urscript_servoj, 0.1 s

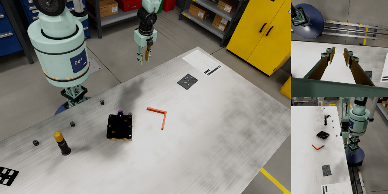R joints -36 49 141 -25 -15 -95, 405 326 153, -3 12 -99, 41 91 10, 40. Torso joints 303. Base. Camera 876 -629 1011, -26 59 -76, 86 50 9
servoj([-0.6366, 0.8635, 2.4691, -0.4340, -0.2688, -1.6553])
rq_move(196)
set_torso([0.303])
set_base([0.000, 0.000, 0.0000])

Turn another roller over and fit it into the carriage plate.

servoj([-0.5591, 0.8954, 2.4738, -0.8795, -0.2582, -1.3296])
set_base([0.000, 0.000, -0.0002])
